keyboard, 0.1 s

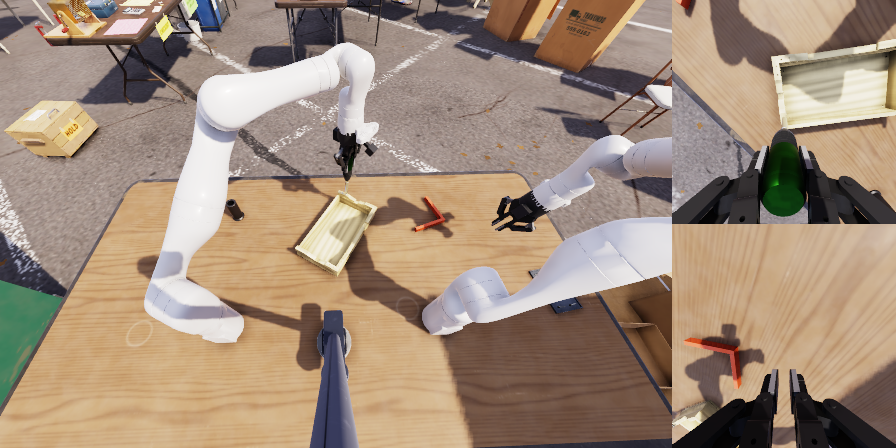R 547 667 433, -26 96 6, 45 17 -88, 12. L 43 581 624, 0 100 -1, -62 0 -79, 33. Camera 1573, 0 84 54, 100 0 0

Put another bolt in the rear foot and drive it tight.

R> d18 f6 s11 k1 e2 j1 L> x33
